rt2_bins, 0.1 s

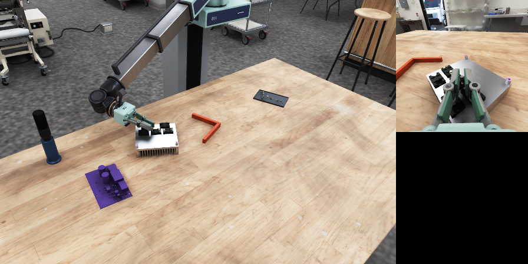R 567 -746 73, 91 39 -12, 40 -92 -2, 8. Base. Camera 1339 -1187 723, -59 52 -61, 64 77 4

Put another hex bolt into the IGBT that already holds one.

0 128 128 127 128 128 128 254 128 128 128
